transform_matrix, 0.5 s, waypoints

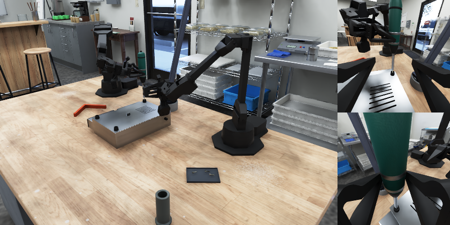R 150 -31 231, -74 60 -31, 63 77 -1, 37. L 190 85 208, -33 -94 -8, -94 34 -1, 66. Camera 943 953 587, -64 -65 -41, -71 71 -2
right matrix: -0.235 0.635 -0.736 0.150 0.209 0.773 0.599 -0.031 0.949 -0.013 -0.314 0.231; gripper: 0.037
left matrix: -0.031 -0.942 -0.335 0.190 -0.071 0.336 -0.939 0.085 0.997 -0.005 -0.077 0.208; gripper: 0.066

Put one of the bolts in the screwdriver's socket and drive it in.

right matrix: -0.234 0.635 -0.736 0.150 0.211 0.772 0.599 -0.029 0.949 -0.015 -0.314 0.227; gripper: 0.027
left matrix: -0.031 -0.942 -0.334 0.190 -0.071 0.335 -0.939 0.085 0.997 -0.006 -0.077 0.208
